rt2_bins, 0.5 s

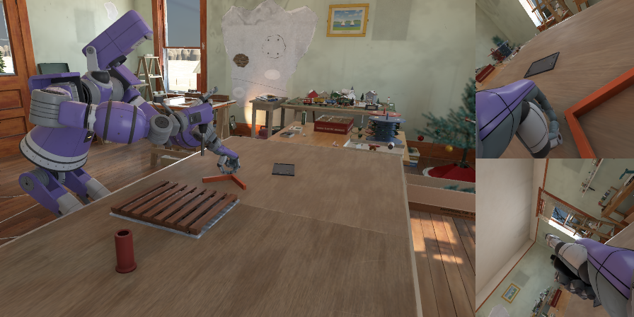R 595 -153 1090, -8 98 18, 99 6 11, 0, tips 66 95 79, 21 34 77, 5 29 64, -11 28 61. L 643 33 767, 3 2 -100, -82 -57 -3, 0, tips 18 -39 106, 19 -53 108, 7 -45 63, -10 -43 56. Base. Camera 903 -1244 1237, -17 94 -29, 98 18 2

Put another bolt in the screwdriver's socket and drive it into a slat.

0 128 128 128 128 128 128 255 128 128 128 128 128 128 128 128 128 128 128 128 128 128 128 128 128 128 255 128 128 128 128 128 128 128 128 128 128 128 128 128 128 128
